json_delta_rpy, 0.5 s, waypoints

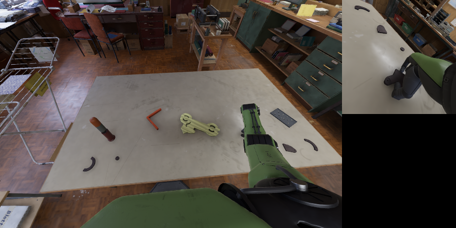R 400 -542 761, 1 0 -100, -91 -41 -1, 20, tips 17 23 107, 18 71 107, 6 45 63, -10 43 56. Base. Head -5 54. Camera 123 -7 1470, 59 -5 -81, -9 -100 0

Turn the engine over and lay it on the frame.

{"arm": {"position": {"x": -1.4, "y": -0.2, "z": 38.0}, "rotation": {"roll": 0.2, "pitch": 2.5, "yaw": -2.3}, "grip": 0.06, "thumb": {"thumb_x": 0.0, "thumb_y": 16.1, "thumb_z": -6.3}, "index": {"index_x": 2.2, "index_y": -14.6, "index_z": -5.6}, "middle": {"middle_x": 0.0, "middle_y": -0.1, "middle_z": -0.1}, "ring": {"ring_x": 0.0, "ring_y": -0.1, "ring_z": 0.1}}, "base": {"forward": 0.3, "left": 0.0, "turn_left": 0.0}, "head": {"pan": -0.5, "tilt": -0.6}}
